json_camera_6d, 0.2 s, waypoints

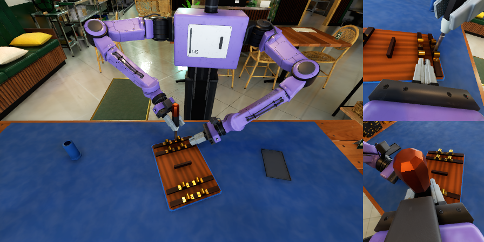R -16 19 733, 58 81 -7, -71 46 -53, 35. L 52 95 784, -88 43 19, -17 -67 72, 4. Base. Camera 634, 2 -74 -68
{"right": {"position": [-0.016, 0.019, 0.733], "rotation": [0.398, -0.355, -0.846, -0.711, 0.463, -0.529], "gripper": 0.035}, "left": {"position": [0.052, 0.095, 0.784], "rotation": [-0.442, -0.603, -0.664, -0.171, -0.670, 0.722], "gripper": 0.004}, "base": [0.000, 0.000, 0.000]}

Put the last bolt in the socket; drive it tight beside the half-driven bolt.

{"right": {"position": [-0.017, 0.023, 0.737], "rotation": [0.400, -0.349, -0.848, -0.713, 0.463, -0.527], "gripper": 0.026}, "left": {"position": [0.051, 0.098, 0.788], "rotation": [-0.440, -0.604, -0.665, -0.172, -0.670, 0.722], "gripper": 0.007}, "base": [0.000, 0.000, 0.000]}
